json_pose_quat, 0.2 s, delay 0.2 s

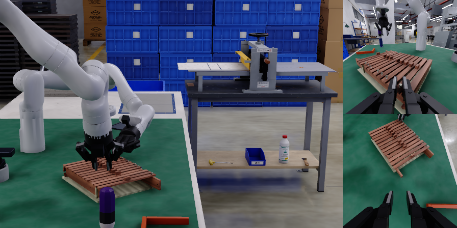R 415 -317 171, 0 50 -87, 100 0 0, 28. L 425 120 66, -29 -94 -17, -96 29 -1, 11. Camera 585 -1731 669, 2 97 -24, 100 -2 0
{"right": {"position": [0.415, -0.317, 0.171], "rotation": [0.184, -0.683, -0.682, -0.183], "gripper": 0.028}, "left": {"position": [0.425, 0.120, 0.066], "rotation": [0.516, 0.454, -0.617, 0.385], "gripper": 0.011}}

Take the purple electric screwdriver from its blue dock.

{"right": {"position": [0.417, -0.328, 0.207], "rotation": [0.172, -0.703, -0.668, -0.177], "gripper": 0.060}, "left": {"position": [0.436, 0.118, 0.093], "rotation": [0.514, 0.475, -0.605, 0.378]}}
